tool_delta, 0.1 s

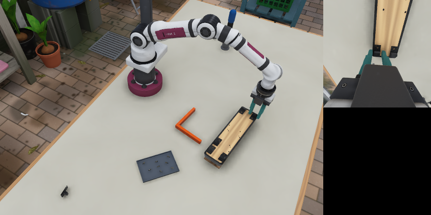R 403 942 733, 0 100 0, -77 0 63, 27. Camera 1764, 0 78 63, 100 -1 0

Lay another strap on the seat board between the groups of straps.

R500500493
